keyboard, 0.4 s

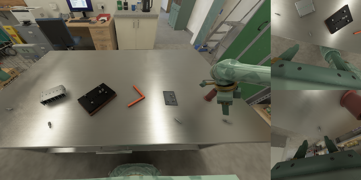R 449 398 219, 45 82 -35, 61 1 79, 56. L -414 159 182, 0 100 0, 100 0 2, 110. Base. Head -1 50. Camera 511, 0 77 64, 100 0 0

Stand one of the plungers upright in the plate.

R> d45 f39 s18 k6 q7 l9
